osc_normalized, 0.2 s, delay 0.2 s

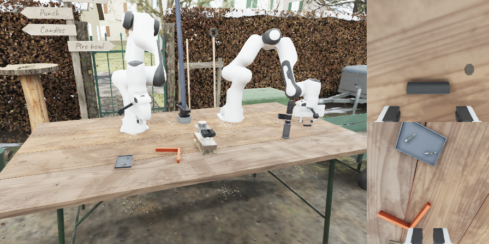R 429 -361 188, 0 0 -100, -97 -26 0, 12. L 320 788 34, 0 0 -100, -28 -96 0, 62. Camera 1521 -467 575, -90 27 -34, 29 96 0

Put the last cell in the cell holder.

[0.000, 0.000, 0.000, 0.000, 0.000, 0.000, 0.71, 0.003, -0.001, 0.000, 0.000, 0.000, 0.000, -0.55]
